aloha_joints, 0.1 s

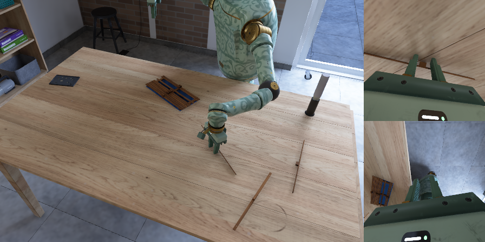R joints 122 60 -87 104 153 -133 -59, 490 -320 267, 1 0 -100, -45 -89 0, 27. L joints 36 64 -11 73 102 -116 -143, 465 597 19, 0 0 -100, 14 -99 0, 32. Torso joints 217. Base. Camera 863 1333 948, -23 -69 -68, -95 32 1
[0.631, 1.122, -0.198, 1.281, 1.786, -2.031, -2.502, 0.29, 2.128, 1.049, -1.527, 1.810, 2.666, -2.327, -1.022, 0.24, 0.217, 0.000, 0.000, 0.000]

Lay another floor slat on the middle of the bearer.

[0.582, 1.144, -0.179, 1.312, 1.802, -2.012, -2.498, 0.29, 2.127, 1.051, -1.525, 1.811, 2.665, -2.325, -1.025, 0.24, 0.217, 0.000, 0.000, 0.000]
